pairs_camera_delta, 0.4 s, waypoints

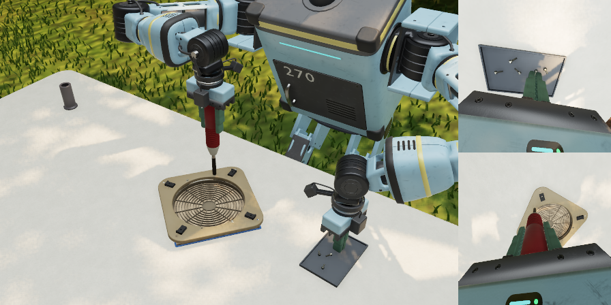R -43 -69 1154, 2 79 61, 81 34 -47, 36. L 255 214 1064, 2 79 61, 71 -44 55, 2. Base. Camera 837, -2 -80 -61

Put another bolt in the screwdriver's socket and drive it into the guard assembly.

R: position x=+0 y=+4 z=+3 grip=-10 | L: position x=-11 y=-22 z=-6 rotation rx=+4.5 ry=-6.2 rz=+1.7 grip=-1
